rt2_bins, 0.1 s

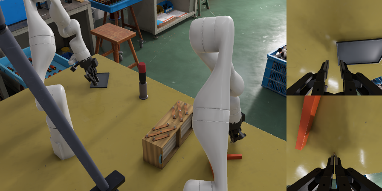R 551 -181 38, 26 -7 -96, 28 96 1, 1. L 440 587 60, 17 -22 -96, 79 61 0, 29. Camera -348 -544 945, 57 56 -60, 68 -73 -4

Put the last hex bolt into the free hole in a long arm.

0 125 130 134 136 133 124 255 127 111 133 128 126 127 195
